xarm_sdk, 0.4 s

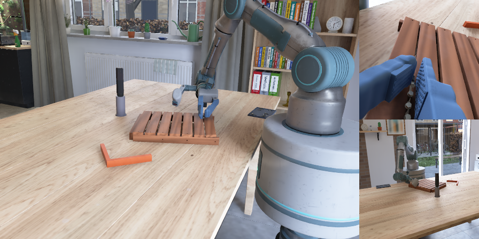R 420 -127 56, -30 88 -38, 95 32 0, 6. Base. Camera 66 942 405, 37 -87 -32, -92 -40 3
arm.set_servo_cartesian([420.1, -127.3, 55.6, 179.4, -67.8, 109.5])
arm.set_gripper_position(54)
base.move(0.0, 0.0, 0.0)

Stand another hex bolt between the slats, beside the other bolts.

arm.set_servo_cartesian([419.9, -128.1, 57.6, 179.4, -67.8, 109.5])
arm.set_gripper_position(85)
